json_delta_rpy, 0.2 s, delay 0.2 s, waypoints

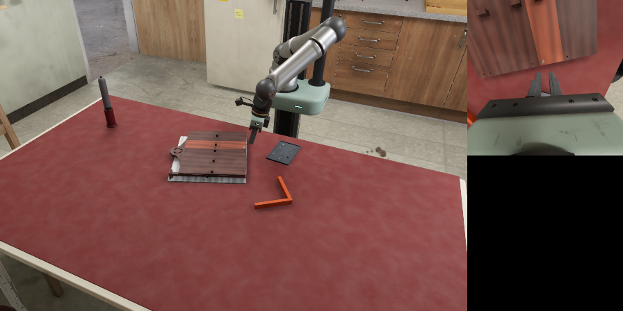R 555 32 833, 6 -19 -98, -97 -24 -1, 15. Base. Camera 1688 443 1616, -75 -32 -58, -40 92 0

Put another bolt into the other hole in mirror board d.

{"arm": {"position": {"x": -7.5, "y": 16.8, "z": 3.2}, "rotation": {"roll": 7.9, "pitch": 2.1, "yaw": -3.9}, "grip": 0.10}, "base": {"forward": -0.1, "left": -0.3, "turn_left": 0.0}}
